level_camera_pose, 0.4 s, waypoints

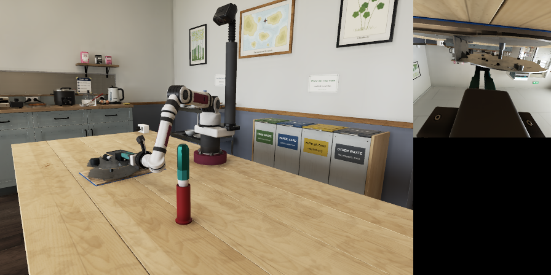R -343 289 1087, -68 7 73, -73 0 -68, 10. Camera 377, 0 19 98, 100 -1 0
R414572522432507573427500432010

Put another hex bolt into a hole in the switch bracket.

R410564537431508572428499430014
